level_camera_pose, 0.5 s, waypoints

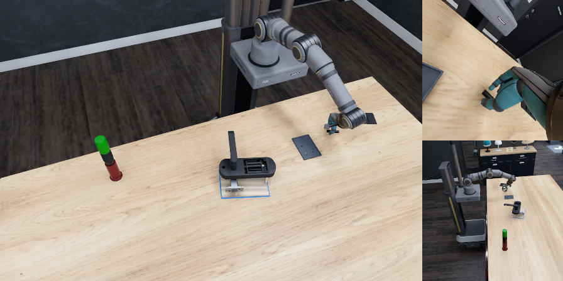R 505 1010 857, 0 100 0, 8 0 100, 13, tips 13 21 104, 13 57 105, 5 36 62. Base. Camera 1789, 0 79 62, 100 0 0
R626753464500600500508500600013t500500500i500500500m500500500 B500500500

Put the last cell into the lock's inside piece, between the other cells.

R626754464500600500508500600013i499501501m500500499
